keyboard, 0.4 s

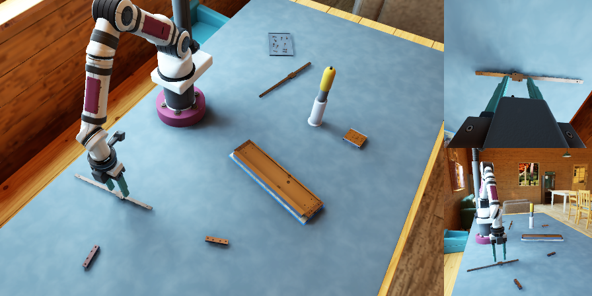R -297 906 540, 2 100 1, -90 2 43, 40. Camera 946, 0 80 61, 100 0 0

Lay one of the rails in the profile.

> d1 f10
